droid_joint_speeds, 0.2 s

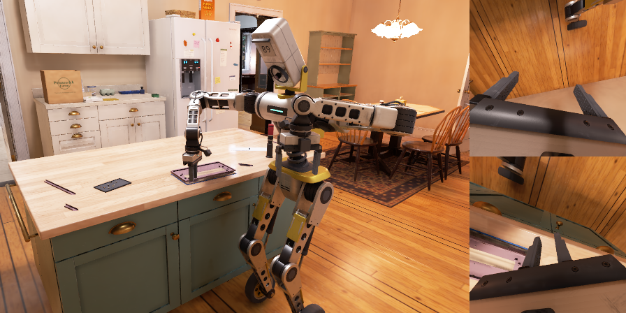R joints 90 64 -116 117 -102 68 -69, 362 -272 76, 0 0 -100, 81 58 0, 26. L joints 127 78 -113 121 -77 97 -72, 342 332 281, 0 0 -100, -91 42 0, 110. Torso joints 413. Base. Camera 1076 956 620, -59 -75 -30, -79 61 2

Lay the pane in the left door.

[0.00, 0.35, -0.04, 0.17, -0.10, 0.01, 0.07, 0.76, -0.14, -0.38, 0.03, -0.16, 0.05, -0.18, -0.05, 0.00, 0.000, -0.004, 0.000, 0.08]
